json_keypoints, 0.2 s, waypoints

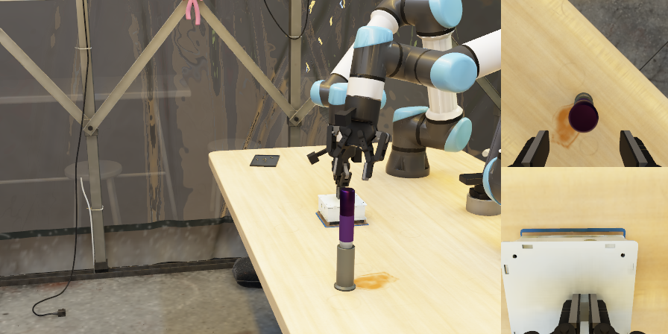R 425 -24 82, -1 -2 -100, -4 -100 2, 7. L 535 394 266, 20 19 -96, 71 -71 1, 61. Camera 979 1712 656, -16 -95 -27, -99 17 -1
{"right": {"points": [427.0, -21.6, 201.8, 426.0, -10.8, 81.6, 425.0, -37.3, 82.1]}, "left": {"points": [511.5, 371.4, 381.6, 564.1, 365.8, 266.6, 506.9, 422.7, 266.0]}}

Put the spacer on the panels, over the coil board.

{"right": {"points": [427.1, -21.4, 199.1, 425.1, -15.5, 78.8, 424.3, -35.7, 79.6]}}
